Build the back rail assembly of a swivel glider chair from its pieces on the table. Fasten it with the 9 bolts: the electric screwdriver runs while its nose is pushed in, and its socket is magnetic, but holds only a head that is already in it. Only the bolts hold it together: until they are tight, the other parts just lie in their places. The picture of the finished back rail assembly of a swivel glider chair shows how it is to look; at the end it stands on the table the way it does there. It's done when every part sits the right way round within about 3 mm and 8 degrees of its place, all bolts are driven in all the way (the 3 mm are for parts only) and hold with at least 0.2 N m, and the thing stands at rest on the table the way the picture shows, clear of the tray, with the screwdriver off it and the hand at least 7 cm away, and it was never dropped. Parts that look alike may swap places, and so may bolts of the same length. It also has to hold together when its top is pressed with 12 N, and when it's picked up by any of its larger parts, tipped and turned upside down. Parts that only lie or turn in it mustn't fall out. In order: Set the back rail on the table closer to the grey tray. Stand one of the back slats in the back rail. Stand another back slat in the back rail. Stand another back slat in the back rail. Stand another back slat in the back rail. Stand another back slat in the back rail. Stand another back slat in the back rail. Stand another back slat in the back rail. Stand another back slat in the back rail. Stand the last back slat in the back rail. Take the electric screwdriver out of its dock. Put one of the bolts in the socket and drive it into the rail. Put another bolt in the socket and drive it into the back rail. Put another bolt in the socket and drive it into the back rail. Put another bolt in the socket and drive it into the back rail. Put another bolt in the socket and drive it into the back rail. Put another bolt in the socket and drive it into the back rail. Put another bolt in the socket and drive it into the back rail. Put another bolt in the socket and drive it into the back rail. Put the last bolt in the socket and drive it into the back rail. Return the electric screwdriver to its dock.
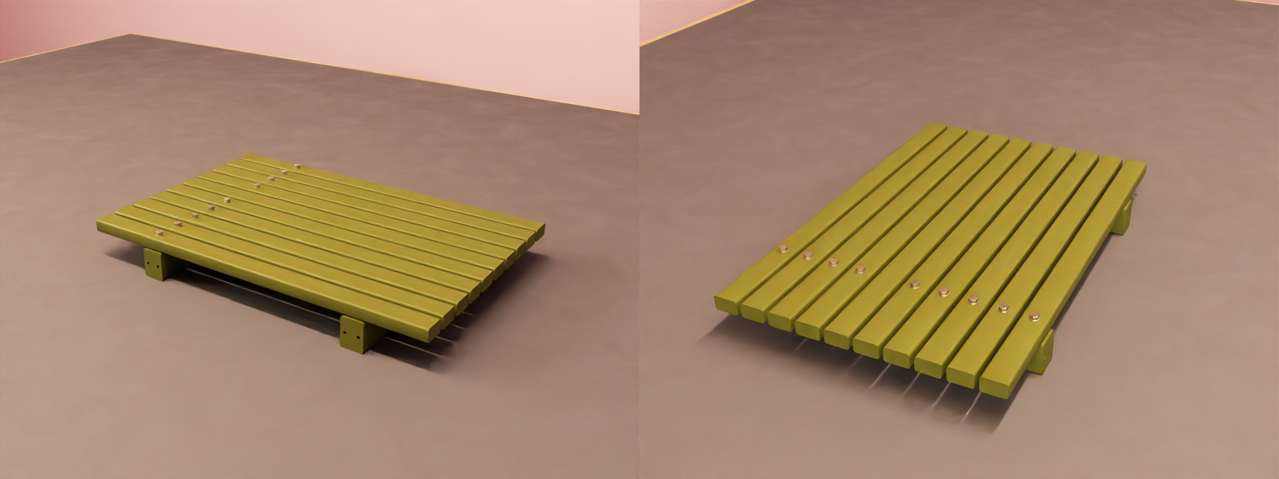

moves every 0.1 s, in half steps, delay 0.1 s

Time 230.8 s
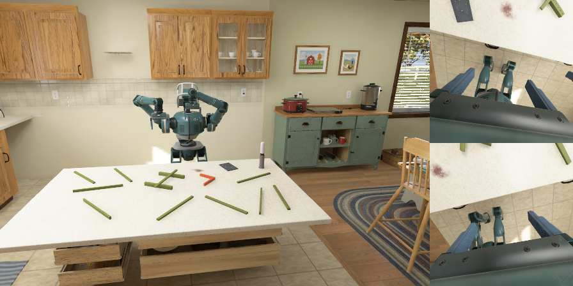C516 R392620780500600500401500486110e340570834 L458602796500600500401500486110e520582818

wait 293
R500494500 L500494500
R500480500e500480500 L500480500e500480500
R500462500e500460500 L500462500e502460499
R500450500e499446498 L500450500e502448499
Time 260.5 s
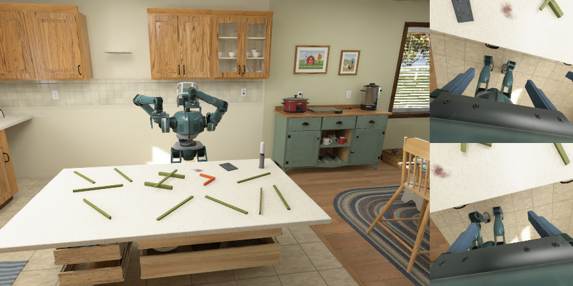C516 R392616780500600500401500486110e340566834 L458598795500600500401500486110e520578818

R500448500e499444498 L500448500e502446499
R500450500e497446499 L500450500e502448499
R500458500e497454499 L500458500e503456497
R500474500 L500474500
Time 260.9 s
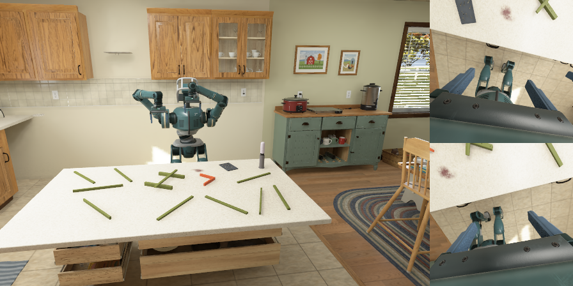C516 R392604780500600500401500486110e340556834 L458587796500600500401500486110e520567819

hold
hold
hold
hold
hold
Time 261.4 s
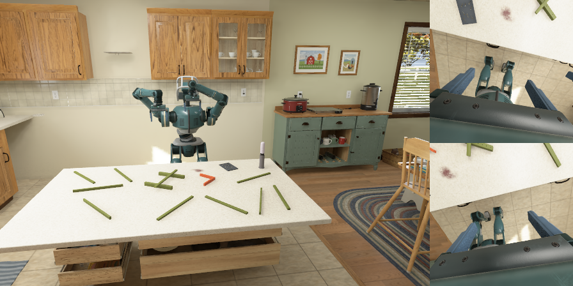C516 R392604780500600500401500486110e340555834 L458586795500600500401500486110e520566819

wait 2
R498500501
R491498500500504500500
R480496500497506499500
R471494500497510499500e487502519
R464494499497512499500
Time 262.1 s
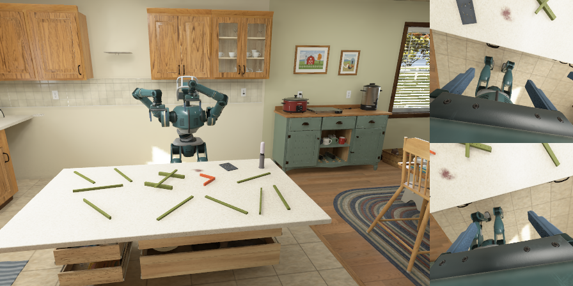C516 R389603780501600499401501489110e338556836 L458586795500600500401500486110e520566818

R456492500497516499500e479506527
R446494503495518498500
R441494505495522498500e471512537
R435496508496524495500e471514542
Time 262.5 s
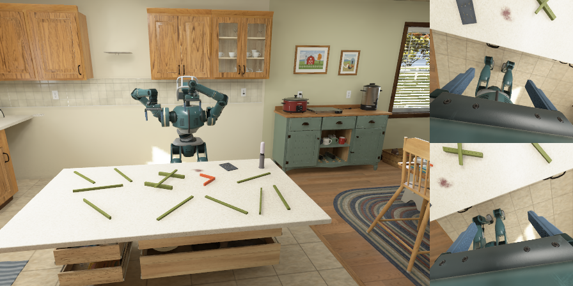C516 R379602780502600496400502501110e332558843 L458586795500600500401500486110e520566818

R432498509498524495500
R429504513498524492500e465530543
R426510516498526492500
R430516519500526491500e463540543
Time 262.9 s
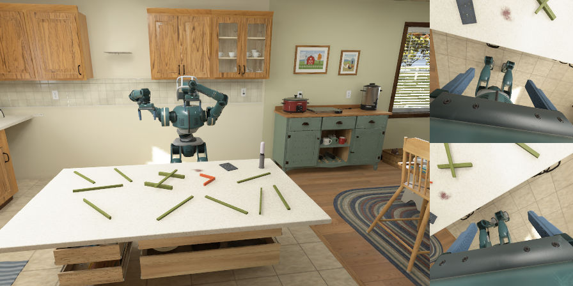C516 R363603783507599493403508522110e324565852 L458586795500600500401500486110e520566818

R434524519501524488500e464544541
R438532519503524488500
R446540520505522487500
R456546518504520485500e467562524
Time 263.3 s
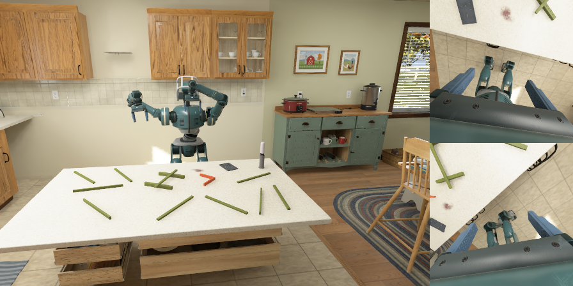C516 R350609787515599493409517539110e316576859 L458586795500600500401500486110e520566819

R467550515506516484500e471562518
R478554510509512485500e474566505
R490558507509508487500e478570495
R501558502509506487500e481572487
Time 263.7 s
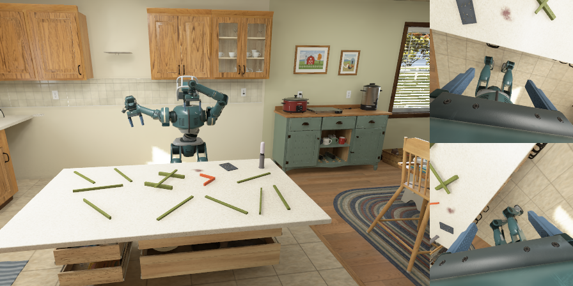C516 R345619790525597495415524548110e311591861 L458586795500600500401500486110e520566818

R513556499510502489500e485570476
R525554493510496489500e490564465
R533548485507492492500e496558458
R538542478504486494500 Le500494504
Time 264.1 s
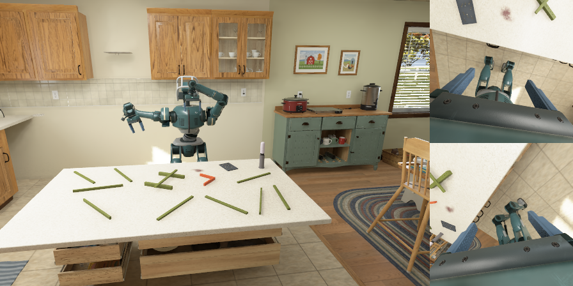C516 R348631789534594502418528549110e308604855 L458586795500600500401500486110e520567819

R545536473502480495500
R549528467498476496500
R551522463495476498500e513532437
R551516463494474501500e515510441 Le500502500
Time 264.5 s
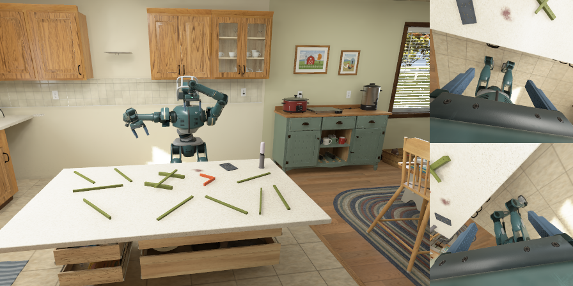C516 R358638782536593507412531536110e310612842 L458586795500600500401500486110e521565819

R551512468494474505500
R553500462491470509500e524488432
R556492459491468513500e527468430 Le500496500
R547498468491474515500
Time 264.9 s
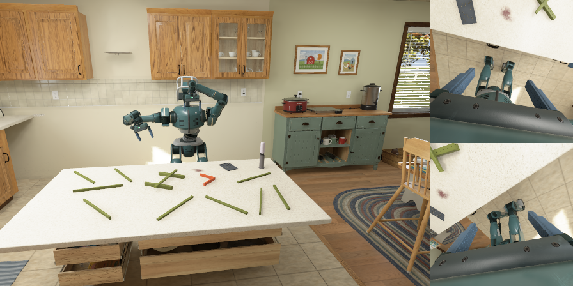C516 R368640775531595509406529517110e314610830 L458586795500600500401500486110e521565819

R533498476491478515500e522476457
R527494477491480513500e522466466 Le498500501
R523492478491482513500e520464471
R518490481491486515500e521470473
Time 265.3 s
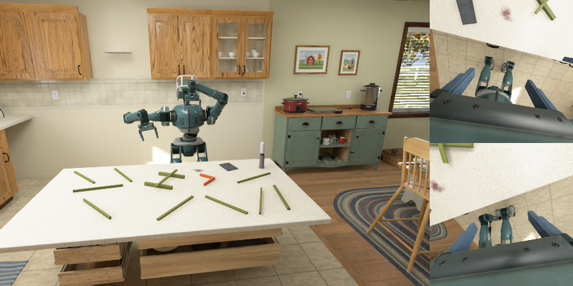C516 R375640770519598507402519501110e319604821 L458587796500600500401500486110e520566819

R514488483491488515500e520466477
R511490486493488514500
R507490486495490513500e517472484
R503490488494492511500
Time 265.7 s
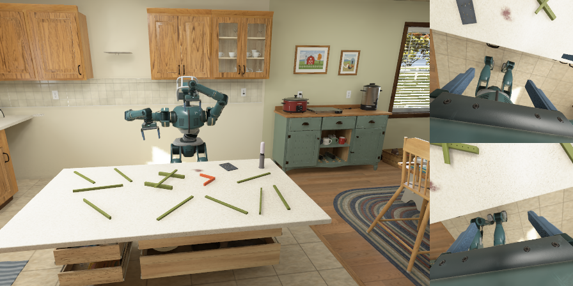C516 R378637766506600503401506490110e323598817 L458586795500600500401500486110e520566819

R502492490493494510500e510476493
R502494495497496508500
R502494495498498505500
hold
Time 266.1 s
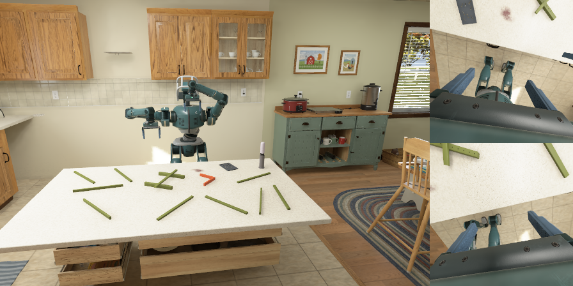C516 R379635765500600500401500486110e325595815 L458586795500600500401500486110e520565819

hold
hold
hold
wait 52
L511506499500496500500e511496510
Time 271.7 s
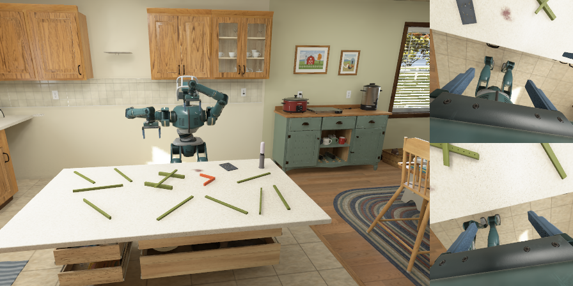C516 R379635764500600500401500486110e325595815 L458586795500600500401500486110e520565819

Re501494502 L525516497500492500500e527492521
L547530492500486500500e549488535
L567542487500482500500e563486546
L581552489500478500500e572490553
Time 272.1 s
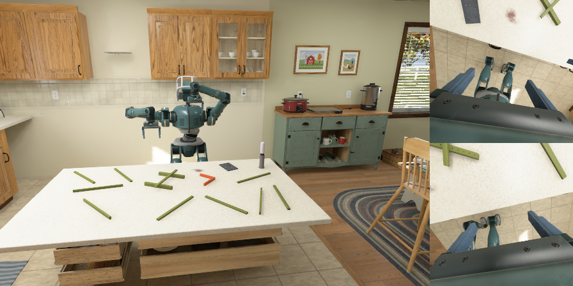C516 R379635764500600500401500486110e325594816 L467592794500600500403501477110e530563826

L588558491500476500500e576508546
L587556493500476500500
L585556490500476500500
L585556490500476500500
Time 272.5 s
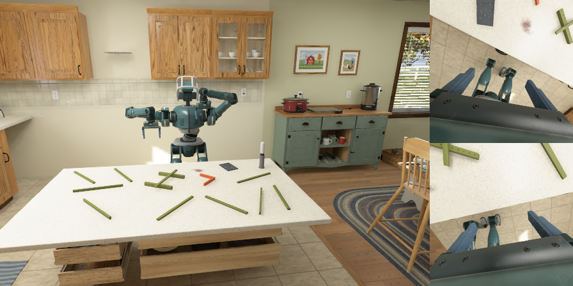C516 R379635764500600500401500486110e325594816 L485604792500600500408500460110e545568834

L585558490500476500500e558538531
L584558492500476500500
L588558495500476500500
L589558492500476500500
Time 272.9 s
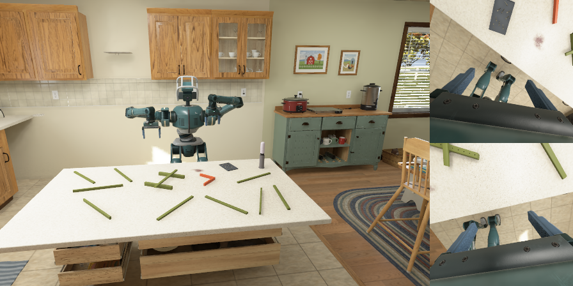C516 R379635764500600500401500486110e325594816 L506618790499600500418500443110e557577841

L588558491499476498500
L585558490501476497500e534536535
L582554491502478499500
L573544491500480500500
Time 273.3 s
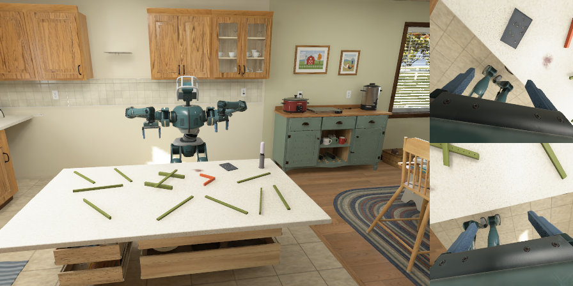C516 R379635764500600500401500486110e325594816 L524630788500600501429500430110e565586848

L558534493499484498500
L541524494499488498500
L526516495
L514508496500496500500
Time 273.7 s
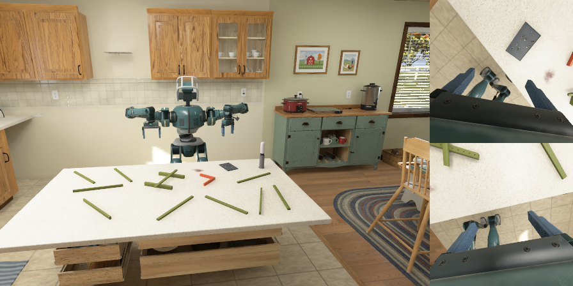C516 R379635764500600500401500486110e325594816 L531635787500600501434500425110e568590851

L504502500500498500500
hold
hold
hold
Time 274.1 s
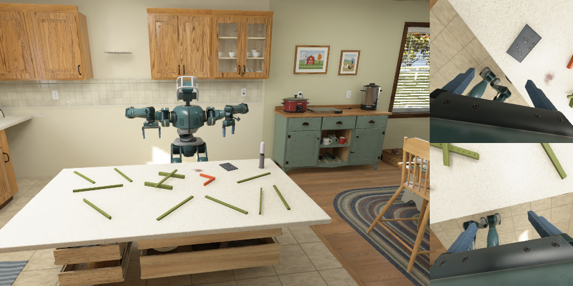C516 R379635764500600500401500486110e325594816 L532635787500600501435501424110e568590852

hold
B500498507
B500493519
B501488534
B501484547
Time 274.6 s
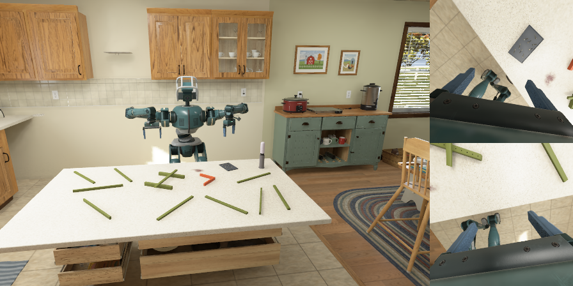C516 R382635761500600500402500481110e326594809 L534635792500600501439500421110e567590858

L499500498 B501480559
B501477567
B502475573
B503474575
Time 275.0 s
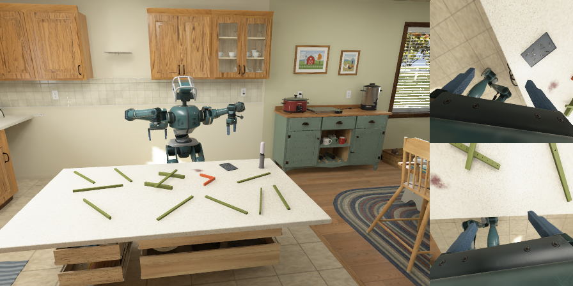C516 R400635748500600500408500460110e333594787 L541635811500600501457500410110e560590880

B503475575
B502477569
B501479561
B501482552
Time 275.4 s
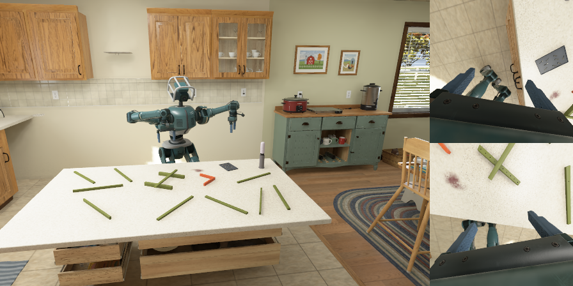C516 R416635741500600500417500445110e345594764 L544635828500600500474500403110e549590902

B501487540
B500492525
B500497511
hold
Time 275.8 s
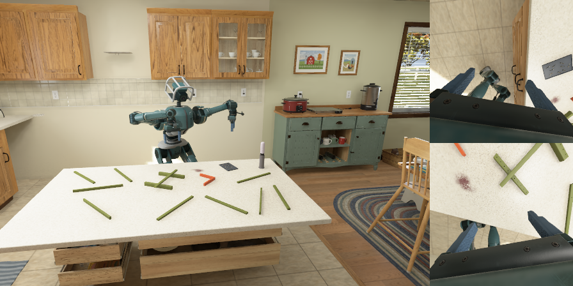C516 R424635739500600500422500438110e351594756 L544635836500600500482500402110e542590910

hold
hold
hold
hold
hold
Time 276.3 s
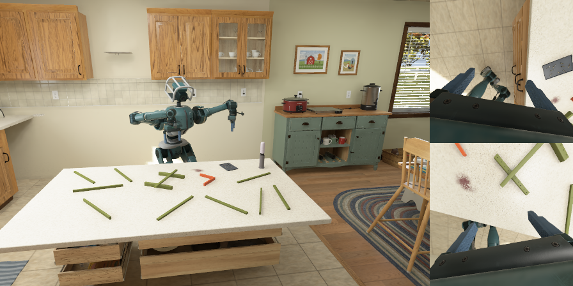C516 R424635739500600500422500438110e351594756 L544635836500600501482501402110e543590910

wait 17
R501502497500502500460
R500510485500508500460
R497522470500518500460
R494540448500532500460
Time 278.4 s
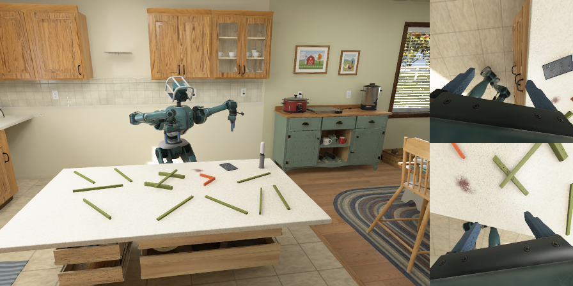C516 R423637736500600500418500443087e352595756 L544635836500600501482500402110e543590910

R492552429500542500463
R490558416500548500500
R489558408500552500500
R486558407498554501500
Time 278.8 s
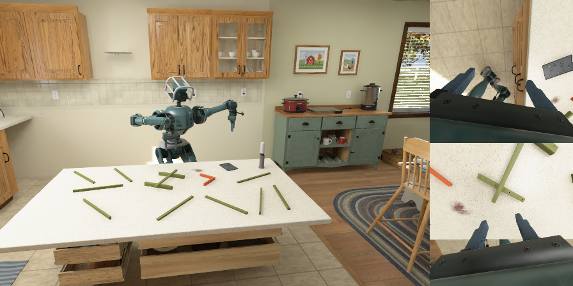C516 R421649719500600501403500474051e355599754 L544635836500600501482500402110e543590910

R484562408498554501500
R484564408498552501500
R488562411498550501500
R491552423497544499500
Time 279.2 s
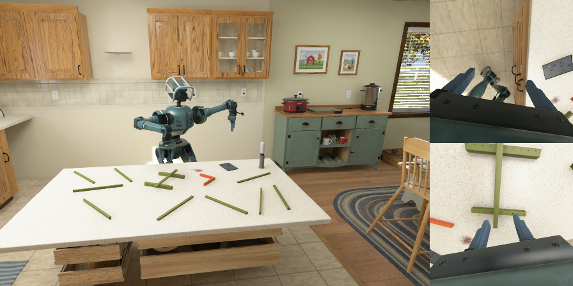C516 R418664698499600500401499516050e363603751 L544635836500600501482500402110e543590910

R496540438497536499500
R498528457497526499500
R503518472498516501500
R502508486
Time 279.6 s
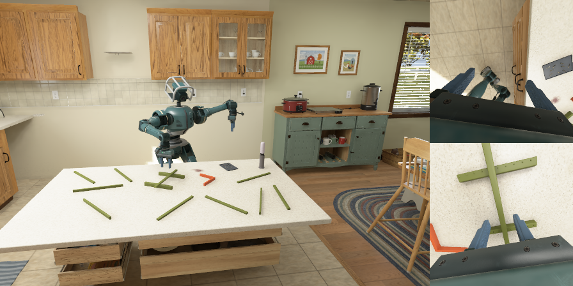C516 R417669690499600500405499532050e371607749 L544635836500600501482500402110e543590910

R500502496500502500500
hold
hold
hold
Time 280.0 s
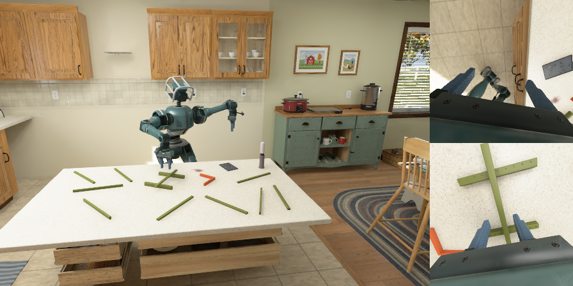C516 R417669689499600500406499533050e372607749 L544635836500600501482501402110e543590910

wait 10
R500502500
R500512500
R500526500e500502500
R500542500 Le500500500
R500552500e504518500
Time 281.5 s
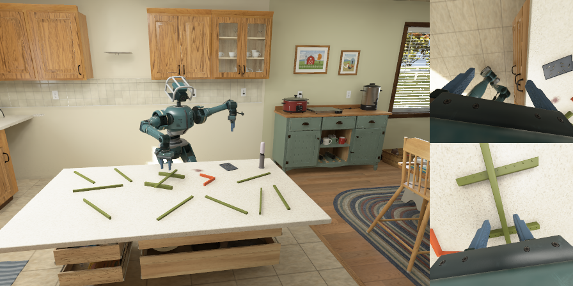C516 R417672689499600500406499533050e372609749 L544635836500600501482500402110e543589910

R500554500 Le499508498
R504538500
R503538501
R504528498
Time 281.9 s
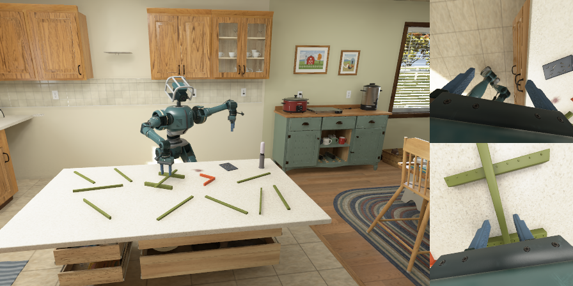C516 R418684689499600500406499533050e374613748 L544635836500600501482500402110e543590910

R500526500
R500520500
R500512500
hold
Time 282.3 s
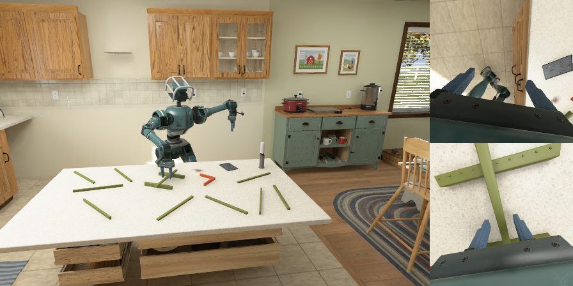C516 R418688689499600500406499533050e375616748 L544635836500600501482500402110e543590910

hold
R500498500499500498460
R499498498499500498460
R499500498500500500460e502492499
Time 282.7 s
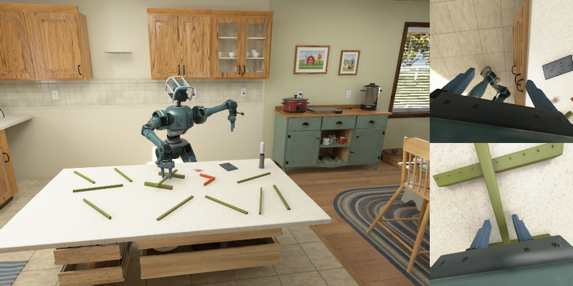C516 R418688689500600499406500533037e374616748 L544635836500600501482501402110e543590910

R500500500500500500463 Le500500500
Re500498500
hold
hold
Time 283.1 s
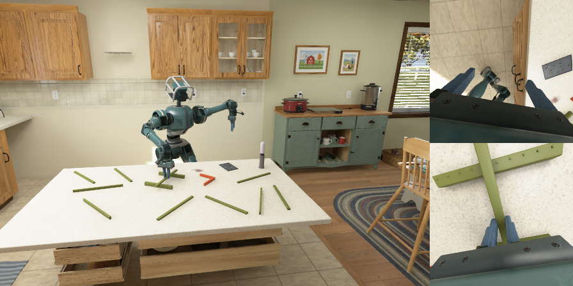C516 R418688689500600499406500533017e375615748 L544635836500600501482501402110e543590910

hold
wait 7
R500498500
R500488500
R501472502
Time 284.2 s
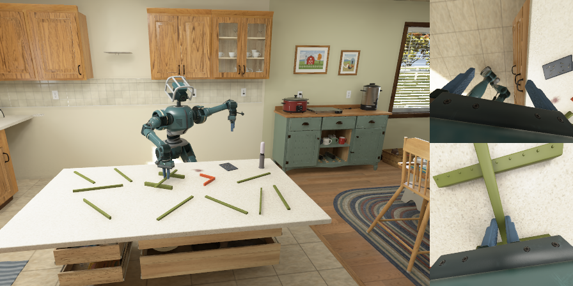C516 R418687689500600499406500533017e374614748 L544635836500600501482501402110e543590910

R503448512500494500500
R506428523501486502500
R507422543501474502500
R507426563502464499500
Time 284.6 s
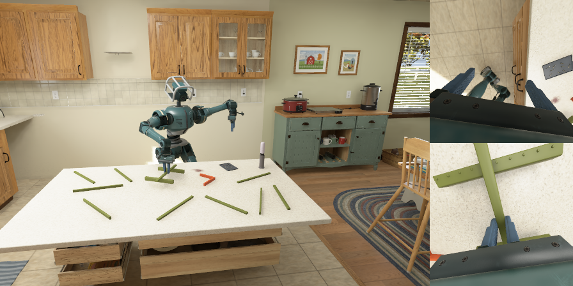C516 R419674694499600499403499523017e368608749 L544635836500600501482501402110e543590910

R505434573502458499500
R506436576502456499500
R507434578502454499500
R508432580503454501500
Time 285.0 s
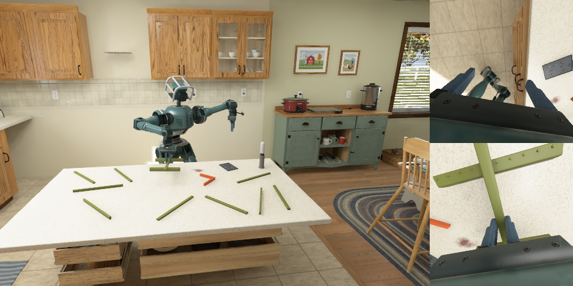C516 R420661710500600499400500491017e357602752 L544635836500600501482501402110e543590910

R511430581503456501500e475474513
R514432579502456499500
R512436578500456500500
R509440573501458502500
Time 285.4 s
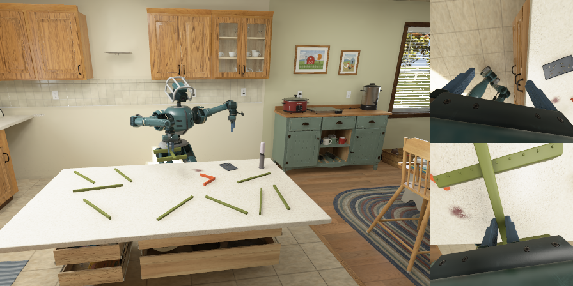C516 R422645728500600498410499456017e352598755 L544635836500600501482500402110e543590910

R508446565503464501500
R504454553503470501500
R504464538502478499500
R505476524500486500500
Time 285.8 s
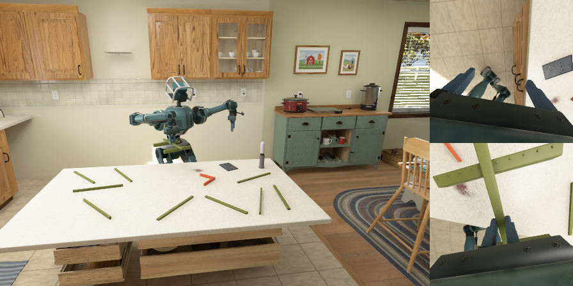C516 R424636738501600499421500439017e351595756 L544635836500600501482501402110e543590910

R504488514
hold
R500498500
hold
hold
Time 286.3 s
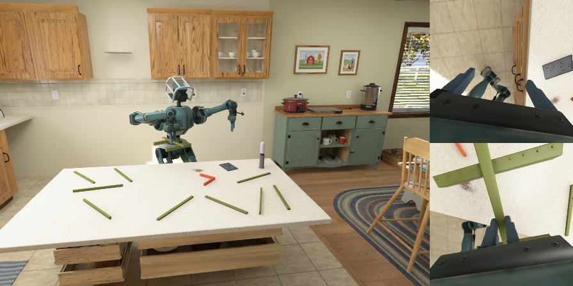C516 R424636739500600499422500438017e351595756 L544635836500600501482501402110e543590910

hold
B500499495
B499498484
B499496470
B499494456
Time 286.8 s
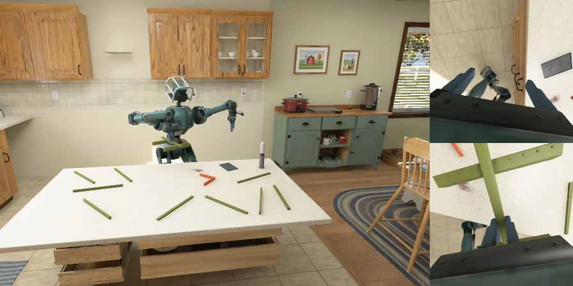C516 R417636739500600499419499442017e346595759 L542635830500600501478500402110e543590904

B498492444
B497491435
B497491429
B497490425
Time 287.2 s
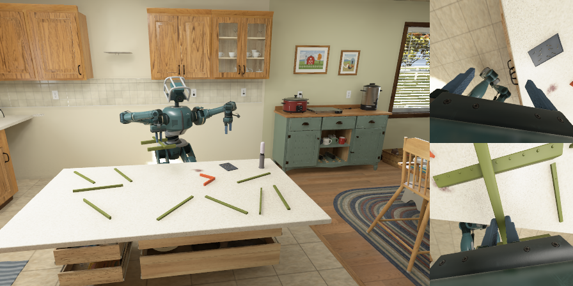C516 R389636740500600499409500457017e323595772 L528635807500600501460501408110e544590879

R500498500503498501500 B497490425
B497490428
R500498500500500500500 B498492435
R503498501 B498493443
